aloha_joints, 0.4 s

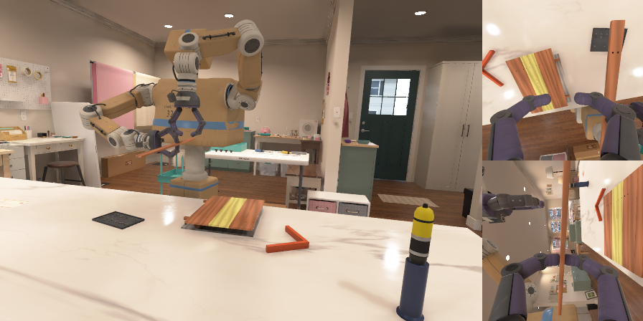R joints 70 21 -109 104 18 7 -109, 316 131 260, 0 100 -1, -12 0 -99, 1, tips 0 -10 129, 0 7 130. L joints 136 20 -127 99 -65 38 -107, 404 224 298, -1 0 -100, 0 -100 0, 33, tips 0 25 130, 0 -24 130. Torso joints 503. Base. Camera 1213 776 378, -91 -39 -16, -40 91 4
[2.369, 0.354, -2.222, 1.729, -1.131, 0.660, -1.866, 0.26, 0.000, 0.025, 0.130, 0.000, -0.024, 0.130, 1.215, 0.362, -1.902, 1.817, 0.307, 0.126, -1.909, 0.00, 0.000, -0.010, 0.129, 0.000, 0.007, 0.130, 0.503, 0.000, 0.000, 0.000]

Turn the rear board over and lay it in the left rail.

[2.303, 0.155, -2.112, 1.624, -1.123, 0.681, -1.717, 0.26, 0.000, 0.025, 0.130, 0.000, -0.025, 0.130, 1.218, 0.362, -1.920, 1.834, 0.330, 0.111, -2.037, 0.00, 0.000, 0.003, 0.121, 0.000, -0.013, 0.116, 0.503, 0.000, 0.000, 0.000]
